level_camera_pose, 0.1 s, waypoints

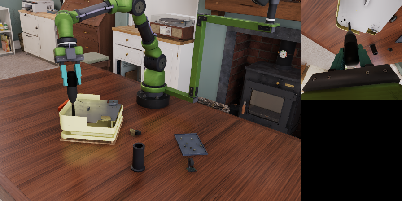R -263 365 973, 15 94 -32, 90 1 44, 37. Camera 1362, 2 40 92, 100 -5 0
R434591493515594468590501544037

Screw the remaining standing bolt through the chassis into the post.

R434592493515594468590501544027
